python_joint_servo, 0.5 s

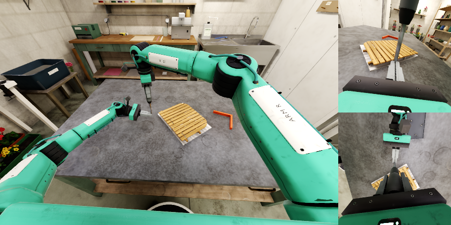R joints 103 -10 -98 52 -74 90 -45, 658 148 246, 0 -1 -100, 97 26 0, 34. L joints 49 41 -56 73 -40 65 -91, 658 158 78, -1 -98 -19, -100 1 0, 1. Torso joints 567. Base. Camera 139 6 602, 72 4 -69, 5 -100 0
right.servo_j([1.799, -0.167, -1.717, 0.902, -1.289, 1.575, -0.778])
right.gripper.move(0.034)
left.servo_j([0.849, 0.710, -0.986, 1.275, -0.695, 1.138, -1.589])
left.gripper.move(0.001)
torso.move(0.567)
base.move(0.000, 0.000, 0.000)

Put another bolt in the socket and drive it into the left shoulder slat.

right.servo_j([1.823, -0.166, -1.750, 0.909, -1.249, 1.552, -0.431])
right.gripper.move(0.025)
left.servo_j([0.850, 0.716, -0.985, 1.285, -0.694, 1.134, -1.581])
left.gripper.move(0.000)
torso.move(0.564)
